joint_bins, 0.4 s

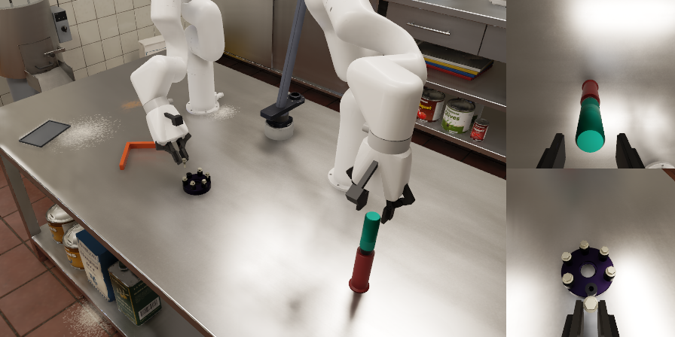R joints -12 5 42 149 97 31 -141, 388 -60 71, 11 70 -71, 99 -16 0, 13. L joints 80 24 -124 126 21 69 -55, 386 576 246, 0 0 -100, 1 -100 0, 50. Camera 1080 886 861, -59 -55 -59, -68 73 0

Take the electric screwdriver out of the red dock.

128 128 128 128 128 128 128 0 119 114 148 148 126 95 132 143
